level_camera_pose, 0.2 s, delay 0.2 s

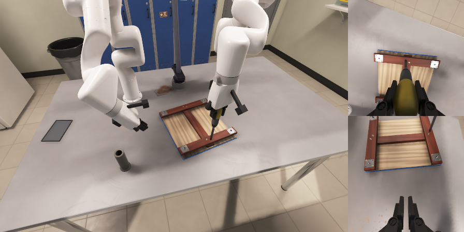R -154 531 473, 51 84 17, 31 1 -95, 8. L 166 440 461, -1 100 0, -86 -1 -51, 34. Camera 658, -1 71 71, 100 2 0
R462633368551584517531501405008 L542610365499600500414499449034

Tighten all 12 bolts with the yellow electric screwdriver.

R462633368551584517531501405009 L538606365499600500414499449000
